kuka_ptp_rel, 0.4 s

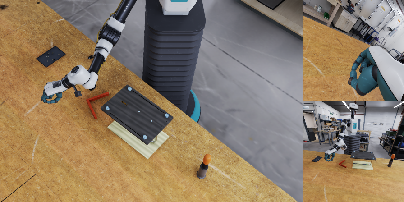R joints 28 32 57 -27 -63 76, 509 -650 209, 14 -34 -93, 20 -91 37, 0, tips 17 39 106, 19 52 108, 7 43 70, -10 41 62, -21 40 56. Torso joints 436. Base. Camera 1559 -275 1703, -58 7 -81, 5 100 5

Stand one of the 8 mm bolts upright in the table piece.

PTP_REL {A1 1.77, A2 -7.70, A3 5.61, A4 -1.88, A5 -4.43, A6 -12.06}
